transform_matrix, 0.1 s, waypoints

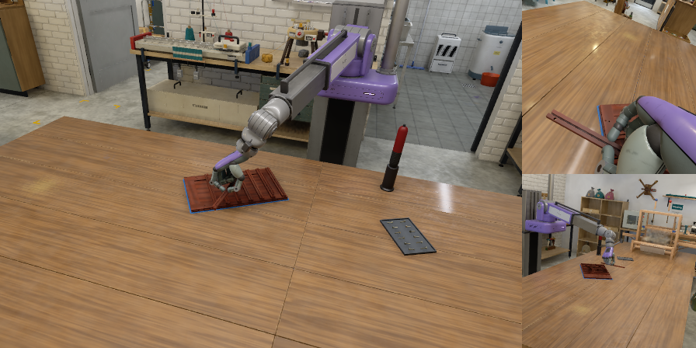R 805 -260 67, 32 17 -93, -4 -98 -19, 0, tips 18 37 104, 19 58 104, 7 33 76, -8 29 69, -17 31 61. Base. Camera 1623 38 663, -83 -20 -52, -27 96 5
matrix: 0.948 -0.035 0.315 0.805 -0.092 -0.982 0.166 -0.260 0.304 -0.187 -0.934 0.067; gripper: 0.000; thumb: 0.018 0.037 0.104; index: 0.019 0.058 0.104; middle: 0.007 0.033 0.076; ring: -0.008 0.029 0.069; little: -0.017 0.031 0.061
base: 0.000 0.000 0.000

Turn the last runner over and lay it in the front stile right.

matrix: 0.951 0.067 0.300 0.804 0.006 -0.979 0.202 -0.277 0.308 -0.191 -0.932 0.066; thumb: 0.017 0.039 0.102; index: 0.019 0.056 0.103; ring: -0.008 0.029 0.067; little: -0.016 0.031 0.062
